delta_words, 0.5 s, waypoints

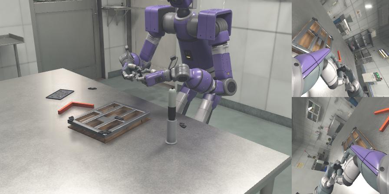R -42 456 1541, 72 0 -69, -65 33 -68, 11, tips 17 28 106, 17 66 108, 7 43 74, -10 41 66. L -37 455 1534, -72 0 70, 66 -34 67, 5, tips 17 -32 107, 18 -60 109, 7 -45 63, -10 -43 56. Base. Camera 636, 0 35 94, 100 1 0

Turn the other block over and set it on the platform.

R right 13 near 13 tipnear 3 cw 1 tipright 2 open 1t500500500i500500500m500500500r500500500 L right 0 tipaway 0 close 5t501495497i502507496m500500500r500501501
